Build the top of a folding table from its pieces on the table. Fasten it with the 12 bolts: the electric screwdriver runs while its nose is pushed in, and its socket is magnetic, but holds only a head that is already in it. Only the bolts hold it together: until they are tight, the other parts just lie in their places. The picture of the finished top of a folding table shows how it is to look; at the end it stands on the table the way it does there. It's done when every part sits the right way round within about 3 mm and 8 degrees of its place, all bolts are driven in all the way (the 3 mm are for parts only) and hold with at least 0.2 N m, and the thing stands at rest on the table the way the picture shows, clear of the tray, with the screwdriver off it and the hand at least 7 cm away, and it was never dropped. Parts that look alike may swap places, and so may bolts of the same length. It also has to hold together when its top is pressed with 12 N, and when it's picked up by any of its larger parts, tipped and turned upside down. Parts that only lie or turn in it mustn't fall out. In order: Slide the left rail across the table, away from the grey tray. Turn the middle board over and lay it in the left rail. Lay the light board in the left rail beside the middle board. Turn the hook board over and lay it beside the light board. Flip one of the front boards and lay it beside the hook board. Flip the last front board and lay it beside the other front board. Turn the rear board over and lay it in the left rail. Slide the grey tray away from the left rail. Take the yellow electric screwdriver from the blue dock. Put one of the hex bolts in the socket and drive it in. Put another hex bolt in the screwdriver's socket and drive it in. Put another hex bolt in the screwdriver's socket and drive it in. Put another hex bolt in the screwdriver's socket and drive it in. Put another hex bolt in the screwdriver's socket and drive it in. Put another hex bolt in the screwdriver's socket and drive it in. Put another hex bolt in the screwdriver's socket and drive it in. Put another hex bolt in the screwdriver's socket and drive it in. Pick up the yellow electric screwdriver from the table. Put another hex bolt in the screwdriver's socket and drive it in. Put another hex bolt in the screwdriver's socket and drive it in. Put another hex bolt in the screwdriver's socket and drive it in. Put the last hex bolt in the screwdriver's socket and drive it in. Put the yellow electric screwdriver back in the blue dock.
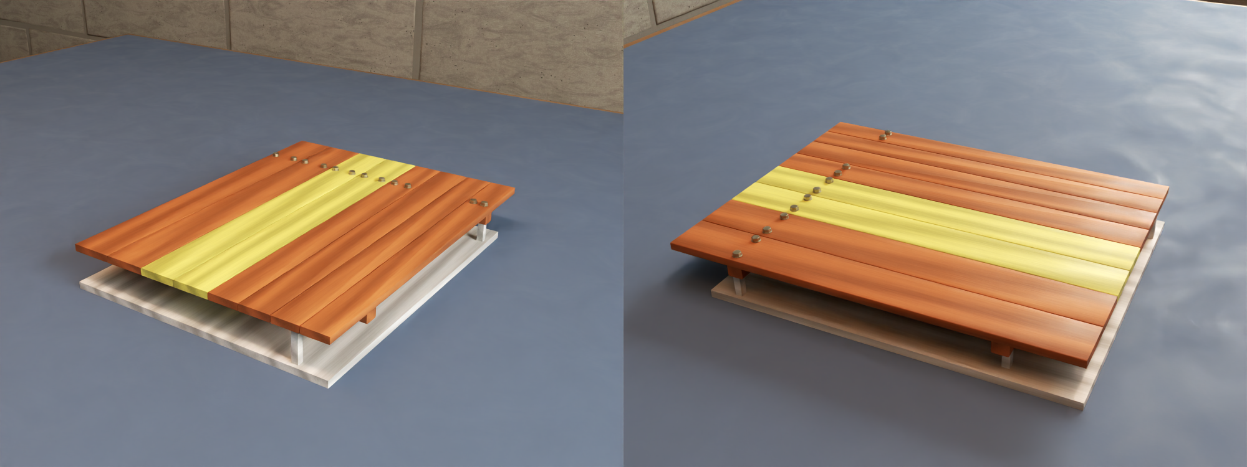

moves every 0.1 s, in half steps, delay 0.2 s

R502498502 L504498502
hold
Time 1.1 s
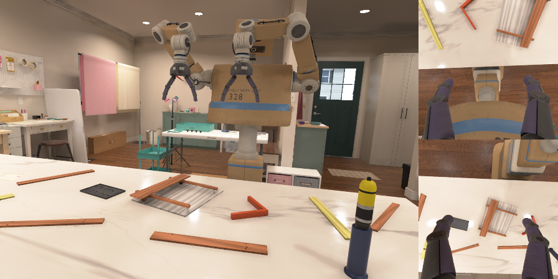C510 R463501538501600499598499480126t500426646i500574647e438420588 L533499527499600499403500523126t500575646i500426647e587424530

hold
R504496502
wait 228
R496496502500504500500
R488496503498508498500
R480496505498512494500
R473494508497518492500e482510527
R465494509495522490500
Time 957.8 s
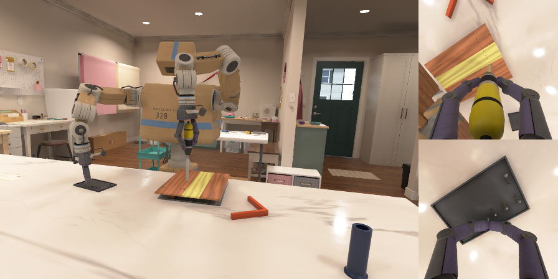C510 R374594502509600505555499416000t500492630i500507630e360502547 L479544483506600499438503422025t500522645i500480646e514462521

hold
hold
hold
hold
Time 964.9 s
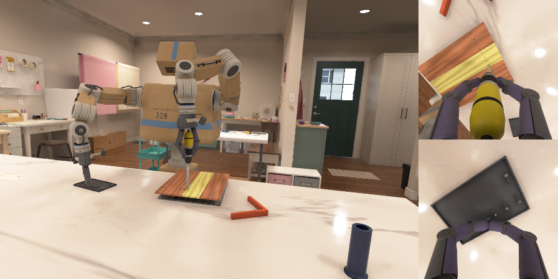C510 R374594502509600505555499416000t500492630i500507629e360502547 L480551482506600499438503422025t500522645i500480646e515466518

Le501532482
hold
L502500504
L502502504
L502504506
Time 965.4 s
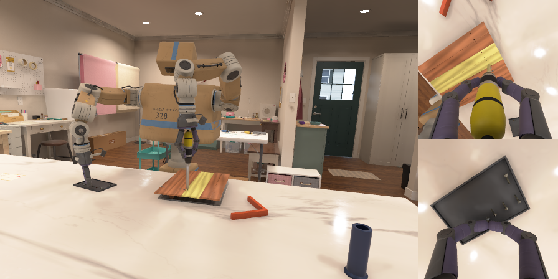C510 R374594502509600505555499416000t500492630i500507629e360502547 L480551482506600499438503422025t500522645i500480646e516469516

L502504504
L502506504
L502508504
L502508504
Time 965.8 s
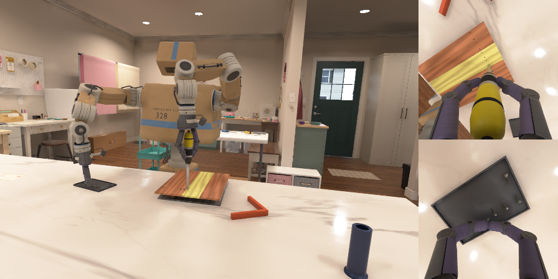C510 R374594502509600504555499416000t500492630i500507629e360502547 L480552482505600499438502422025t500522645i500480646e517470516

L500508504i500533483
hold
L502506504
L502506504
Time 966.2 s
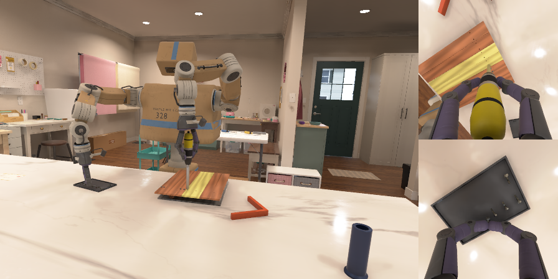C510 R374594502509600505555499416000t500492630i500507629e360502547 L480553482505600499438502422025t500522645i500480646e517470516

hold
hold
L502506504
hold
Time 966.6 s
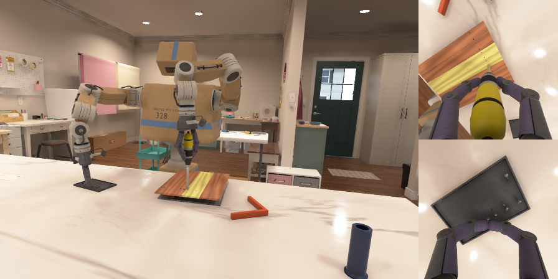C510 R374594502509600505555499416000t500492630i500507629e360502547 L480553482506600499438502422025t500522645i500480646e516470515

L502506504
hold
hold
L502506504
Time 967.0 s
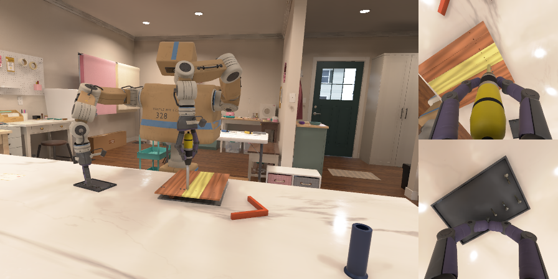C510 R374594502509600505555499416000t500492630i500507629e360502547 L480553482506600499438502422025t500522645i500480646e516470515

hold
hold
L502506504
hold
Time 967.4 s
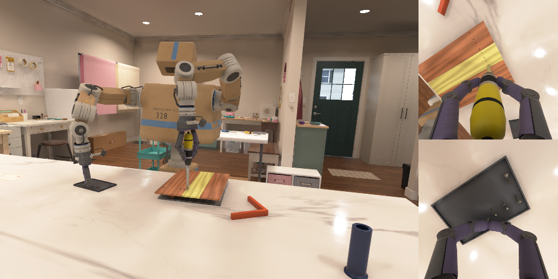C510 R374594502509600505555499416000t500492630i500507629e360502547 L480553482506600499438502422025t500522645i500480646e516470515

hold
L502506504
hold
hold
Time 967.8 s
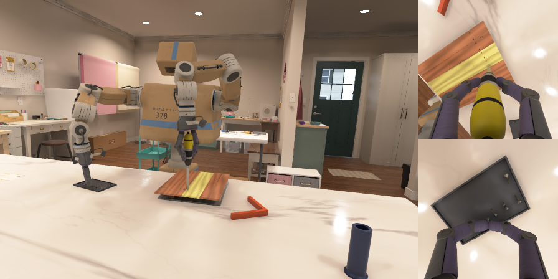C510 R374594502509600505555499416000t500492630i500507629e360502547 L480553482506600499438502422025t500522645i500480646e517471515

L502506504
hold
hold
L502506504
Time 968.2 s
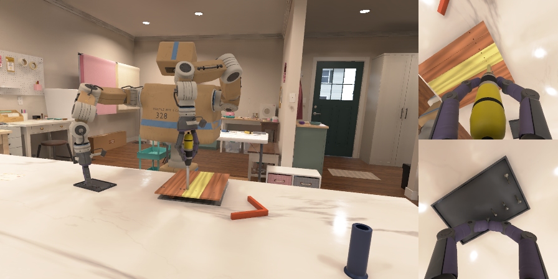C510 R374594502509600505555499416000t500492630i500507629e360502547 L480553482506600499438502422025t500522645i500480646e517471515

hold
L500506504
hold
L502506504
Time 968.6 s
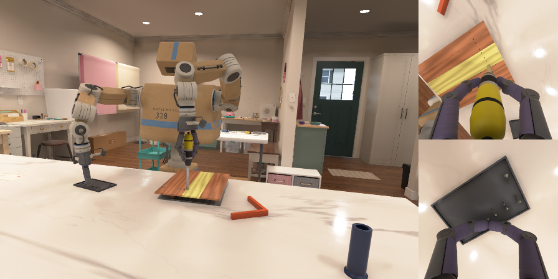C510 R374594502509600505555499416000t500492630i500507629e360502547 L480553482506600499438502422025t500522645i500480646e517471515

L502506504
hold
hold
L502506504
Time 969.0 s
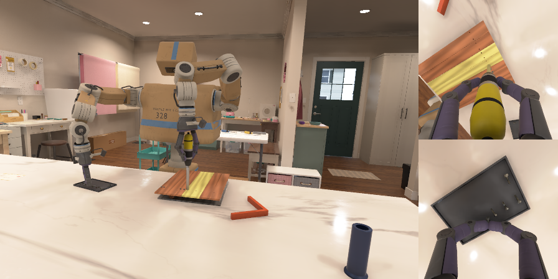C510 R374594502509600505555499416000t500492630i500507629e360502547 L480554482506600499438502421025t500522645i500480646e517471515

hold
hold
hold
Li500533484
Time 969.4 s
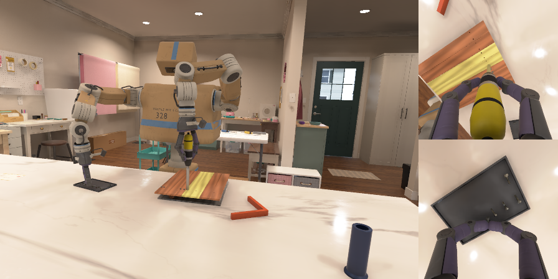C510 R374594502509600505555499416000t500492630i500507629e360502547 L480554482506600499438502422025t500522645i500480646e517471515

hold
hold
hold
hold
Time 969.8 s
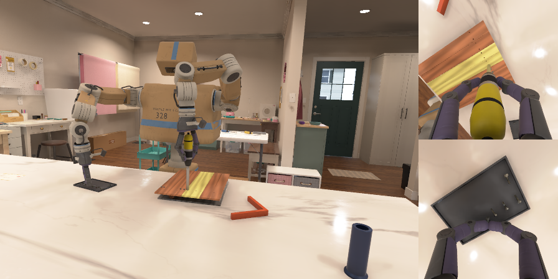C510 R374594502509600505555499416000t500492630i500507629e360502547 L480554482506600499438502422025t500522645i500480646e517471515

hold
hold
hold
hold
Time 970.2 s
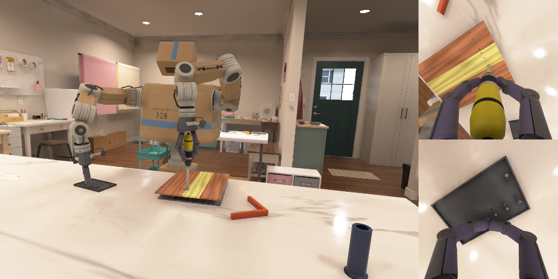C510 R374594502509600505555499416000t500492630i500507629e360502547 L480554482506600499438502421025t500522645i500480646e517471515

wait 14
R502492504500502500500
R500484506500506500500 L502502504
R497472510500510500500 L504502506498502500500
R493458515500516500500 L507502510496502502500
R488448523500524500500 L511502513492500507500
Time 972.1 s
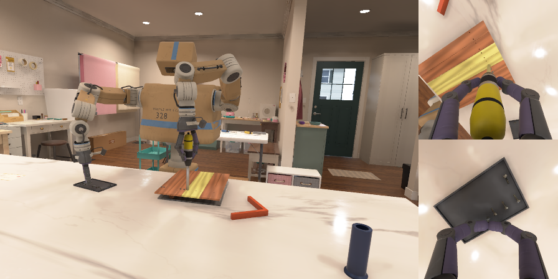C510 R374592503509600504552499415000t500492630i500507629e359502548 L480554482506600499438502422025t500522645i500480646e517471515

R481442536500530500500e452462532 L515502519489500511500
R472440548500534500500e445454542 L518502523485500513500
R464446559502536500500 L520504525481500515500
R461454563502536500500e442462556 L520506525481500515500t500477490
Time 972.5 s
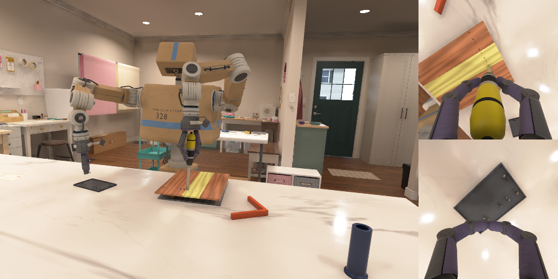C510 R370582509509600502536499407000t500492630i500506629e350495553 L482554484500600491437493422025t500522645i500480646e525470515

R457466571502534500500 L520510525483500513500
R455464572502536498500e443478572 L516504521487500513500
R453464572500538494500e446476580 L511502517491500511500
R451462572499542490500 L509496513492500507500
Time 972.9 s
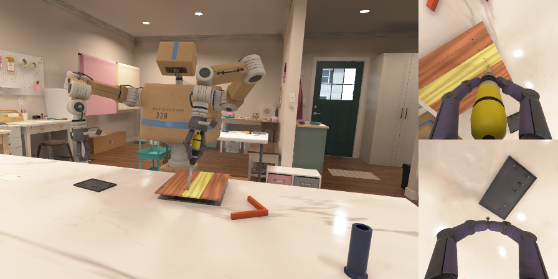C510 R363574521509600500513498401000t500492630i500506629e337487566 L485555488491597479439478424025t500522645i500480646e541470517

R453462570499544486500 L505490508
R453466570499544480500 L500484502500500500500
R455466568494544476500 L498474496504500498500
R464470561492540475500 L494468494508500493500
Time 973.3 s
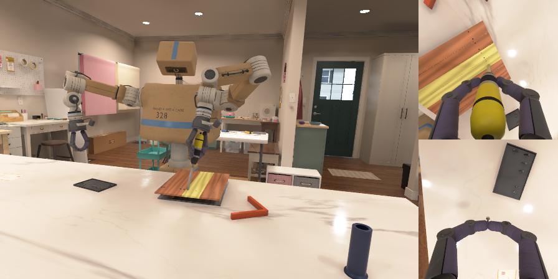C510 R353566536515599495483497402000t500492630i500506629e324485586 L486554490486595474440471425025t500522645i500480646e547471518

R474476554490532475500 L489470489511500489500i500534483
R481484546490526477500 L487472483515500487500
R491488535491520481500 L484474479519500485500e420480498
R500490526489514481500 L481474481521496484500e404478505
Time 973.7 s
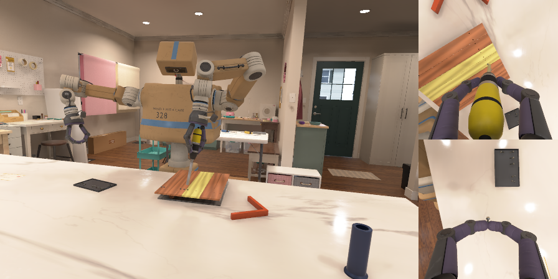C510 R346560550531593480452497412000t500492630i500506629e317494612 L484549488492598481439480424025t500521645i500480646e541468518

R508494521489508481500 L475474488517490487500
R515498515489504483500 L468474498513482489500e405490513
R523500508489502483500 L463476509509472491500e413490519
R530504502487500483500 L457476521506462496500
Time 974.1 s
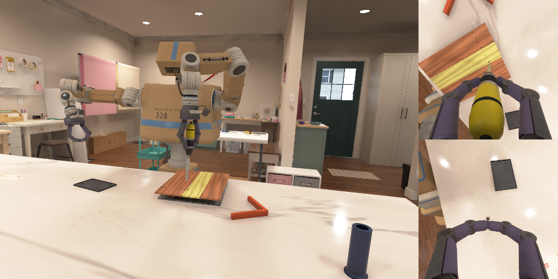C510 R346559555542586469444498417000t500492630i500506629e317503627 L479543485502600495442497419025t500522645i500480646e523464519

R536506495487496483500 L454478534502454498500e447492518
R541506491489494483500 L451480540500448500500e455490519
R545508485489494483500 L449480542500448500500e459488521
R551510480489494485500 L449480542500448502500e462488523
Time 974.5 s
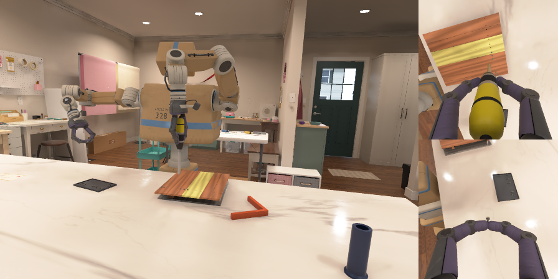C510 R351561555551578463444498417000t500492630i500506629e319507633 L470539488506600500463502407025t500522645i500480646e509462522

R554512476489494485500 L451480542500446500500
R560514473489494483500 L451480542500446500500e460496523
R562514471489494483500 L451480542500446500500
R566516467489494483500 L453480542500448500500e462496527
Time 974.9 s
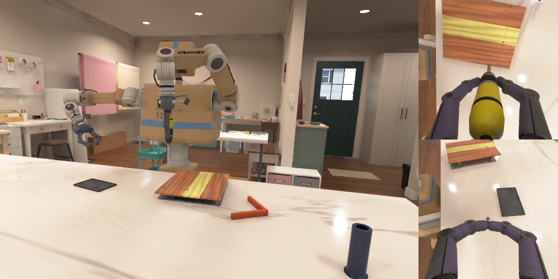C510 R364564549563567460448498414000t500492630i500506629e318507631 L456535497506600502507502400025t500522645i500480646e501459527

R570516465489494485500 L459482537500454500500
R572514465489494485500e493500436 L468484530498464500500e474496522
R571514463489496483500 L478488522500474502500
R573516462491498483500 L487492515500482502500
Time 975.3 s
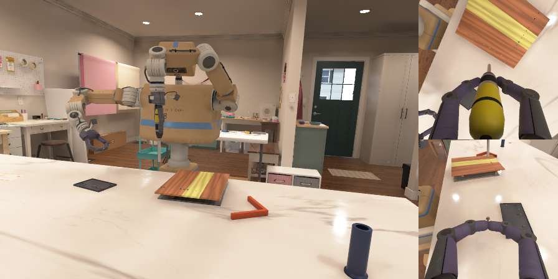C510 R376567543571558460452498412000t500492630i500506629e316504622 L446532503506600504539501408025t500522645i500480646e494458532

R573514460489498485500
R573514460489498485500 L502496504500498500500
R573514462491500485500
R573514462491502485500 L502498504
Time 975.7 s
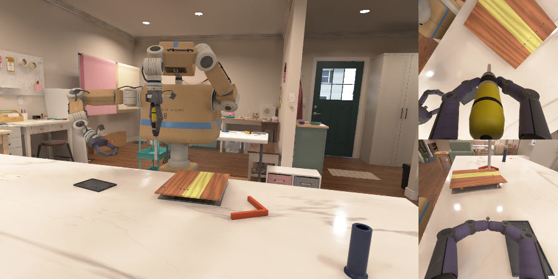C510 R393571533579544458455497411000t500493630i500506629e317507606 L442531505504600504551501414025t500522645i500480646e492458534

R573510462491504485500
R573510462491506485500
R570510465491506487500
R566508467491508487500
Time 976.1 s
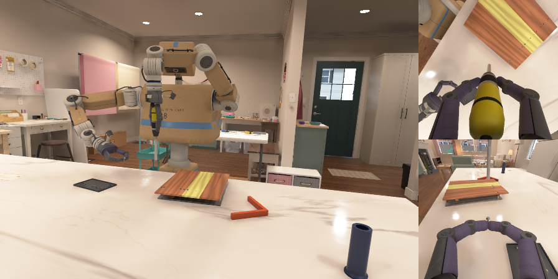C510 R409574525583532455454497411000t500493630i500506629e320515592 L442531505505600504551501414025t500521645i500480646e491458534

R564508469493510486500e537546453
R562506471493510488500
R560506473493510490500 L504496502
R558504476493512490500
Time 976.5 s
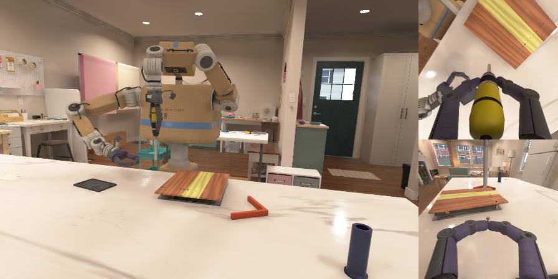C510 R421576518584523450450498414000t500493630i500506629e328525582 L442531505505600504551501414025t500522645i500480646e491458534

R553502478493516490500
R551500480493516492500
R547500484493518492500
R543498489493518492500
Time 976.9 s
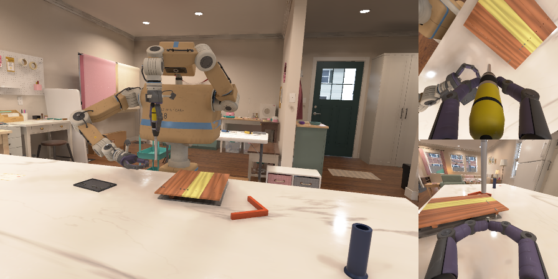C510 R434577512580513441441498419000t500493630i500506629e336535576 L442531505505600504551501414025t500522645i500480646e491458534

R537496491494520494500e539540491
R532494494494520496500
R494496502500496502500
hold
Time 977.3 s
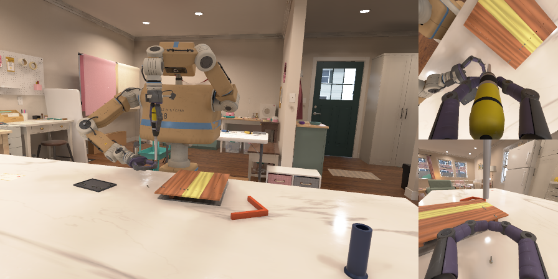C510 R441577509573507432432497426000t500493629i500506629e344545574 L442531505505600504551501414025t500522645i500480646e491458534

hold
hold
hold
R502498502
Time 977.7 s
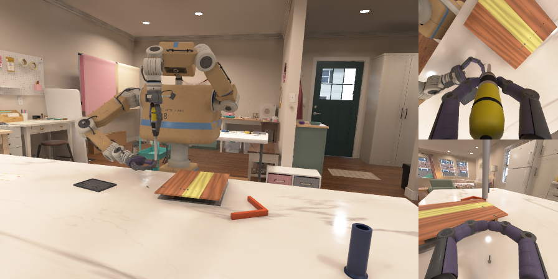C510 R440577509574508434434497425000t500493629i500506629e343544574 L442531505505600504551501414025t500522645i500480646e491458534

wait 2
L504496502
L506496502
Le504494502
hold
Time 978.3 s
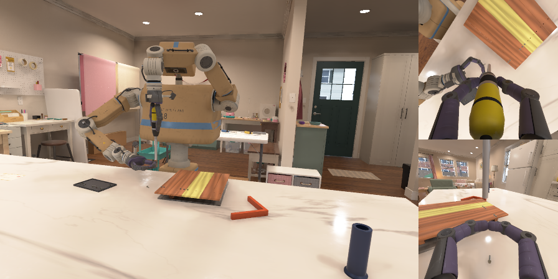C510 R440577509574508434434497425000t500493629i500506629e343544574 L442531505505600504551501414025t500522645i500480646e491458534

hold
hold
hold
hold
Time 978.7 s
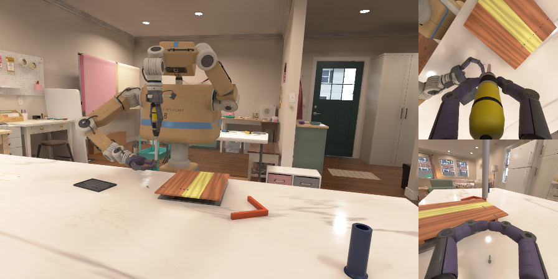C510 R440577509574508434434497425000t500493629i500506629e343543574 L443531505505600504551501414025t500522645i500480646e492457534

hold
hold
L504496502500498500500
hold
hold
L502498504
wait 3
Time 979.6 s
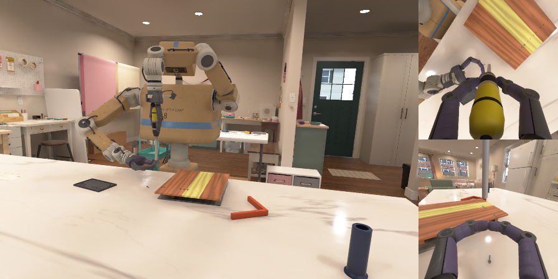C510 R440577509574508434434497425000t500493629i500506629e343543574 L442531505505600504552501415025t500521645i500480646e492457534

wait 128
Li500533483
hold
hold
L504496502
R496498502498494504500t500501499i500498499 L514496503
R490498505497486510500t500498500i500502500 L528496504
R482496505494476521500t500496500i500505501 L552496504
R474496506490466531500 L575496504
R465496509487456541500 L597494505
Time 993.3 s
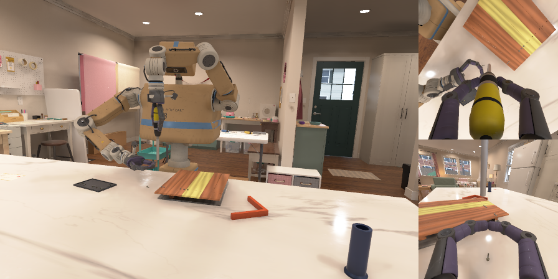C510 R439577510577509437437494422000t500492629i500506629e342541573 L445531505505600504552501415025t500521645i500480646e495456533

R459496511486450549500t500499501 L609494506500500500500e603484486
R455496511484448555500 L617494507
R457496511486448557500 L617494507
R459494511488450557500 L613494508
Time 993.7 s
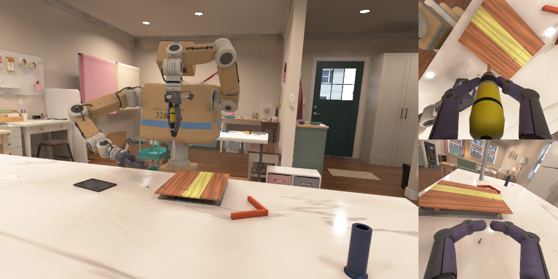C510 R431578511587528460467472410005t500489630i500511630e335524569 L463531506504600503552501415025t500521645i500480646e515452528

R457492511489452561500 L613496508
R457492513491456563500 L601496506e580500518
R457494513491460565500e553410462 L589494505
R459496513493464567500 L567494505
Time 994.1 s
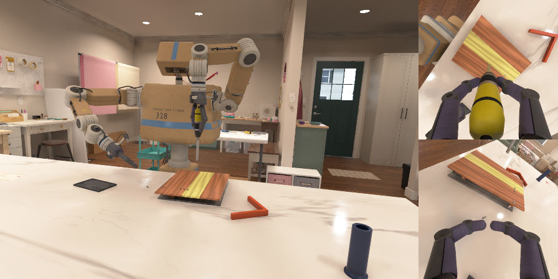C510 R420578514579560486515459410006t500488630i500511630e338503562 L488531507504600503552501415025t500521645i500480646e539452530

R461496515493466569500 L542496505
R461496515495470571500e591432463 L522496502
R461496515497476568500 L508494501
R469496514498482556500
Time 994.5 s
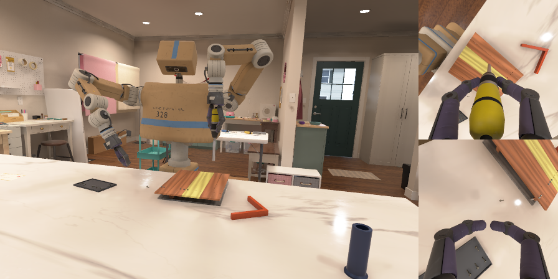C510 R411577516550586497551467420006t500488630i500511630e350484555 L502531508504600504552501415025t500521645i500480646e551452533

R477496510497488542500
R484498507498494528500
R492498505499498514500
R496498504500498506500
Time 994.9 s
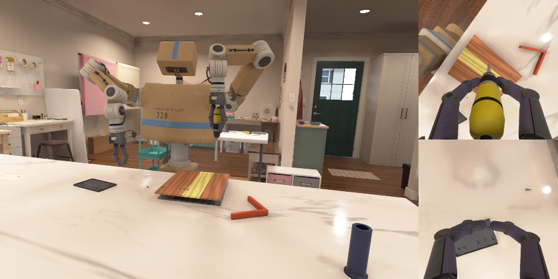C510 R402576518507600499573495431006t500488630i500511630e367475550 L504530508504600504552501415025t500521645i500480646e551453534

hold
hold
hold
hold
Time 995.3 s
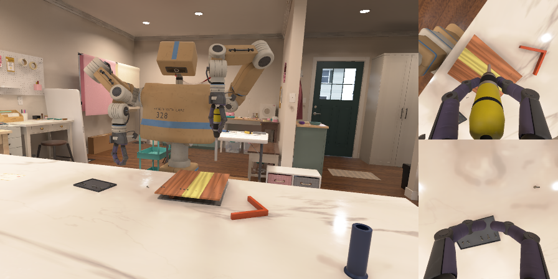C510 R401576518500600499574500433006t500488630i500511630e370474550 L504530508504600504552501415025t500521645i500480646e551453534

hold
B500504500
B501516500
R502498502 B501531499
B502544499
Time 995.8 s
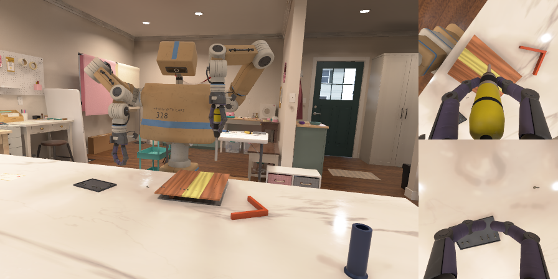C510 R402576518500600499574499433006t500488630i500511630e371474549 L504530507505600504552501415025t500521645i500480646e552453534

B502551500
B502554500
L498496504 B502548499
B502538499
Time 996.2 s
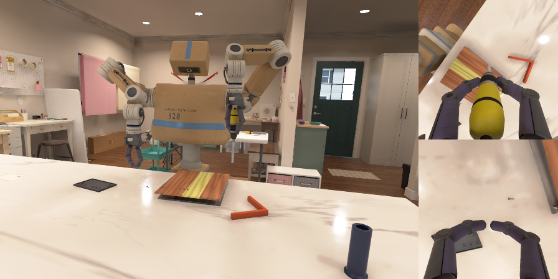C510 R421576512500600499574500433006t500488630i500511630e388474545 L524531502504600504552501415025t500521645i500480646e568453529

B501522500
hold
hold
hold
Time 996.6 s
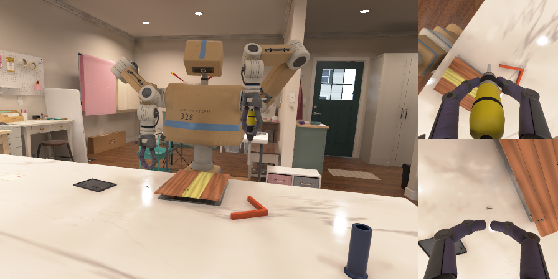C510 R434576508499600499574500432006t500488630i500511630e402474541 L537531498504600504552501414025t500521645i500480646e583453524

hold
hold
hold
hold
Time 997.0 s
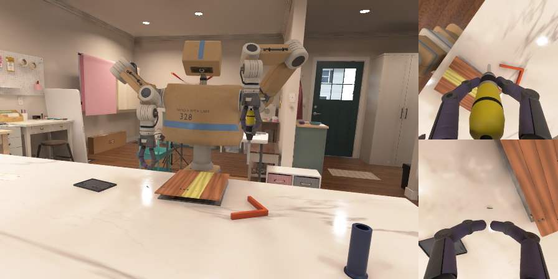C510 R433576509500600499574500432006t500488630i500511630e403474540 L536530498504600504552501414025t500521645i500480646e584453524

hold
hold
hold
hold
